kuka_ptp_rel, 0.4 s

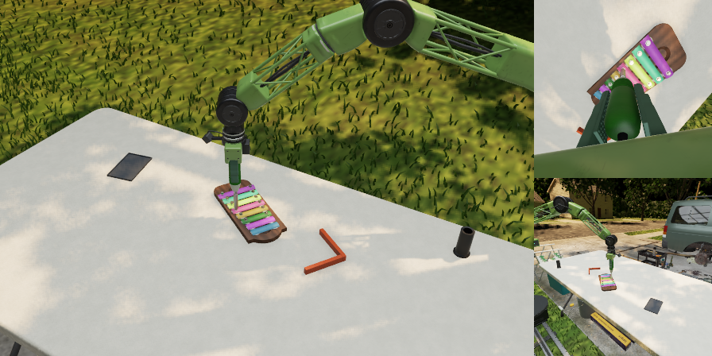R joints -9 67 63 0 51 1, 1085 157 146, -1 1 -100, 13 -99 -1, 36. Torso joints 791. Base. Camera 812 1473 1123, 11 -80 -59, -99 -14 1

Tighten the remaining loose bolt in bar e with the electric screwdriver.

PTP_REL {A1 0.04, A2 -0.22, A3 -0.07, A4 0.00, A5 0.30, A6 -0.03}
GRIP(20.3)
